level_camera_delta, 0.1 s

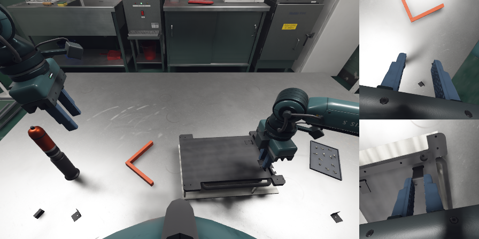R 258 451 290, 5 100 -4, 6 -5 -100, 16. L -249 275 291, 17 99 5, 26 0 -97, 40. Base. Head 0 44. Camera 1324, 0 69 72, 100 0 0

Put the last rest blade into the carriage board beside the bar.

R499502503500500500484 L500500500 B500500500
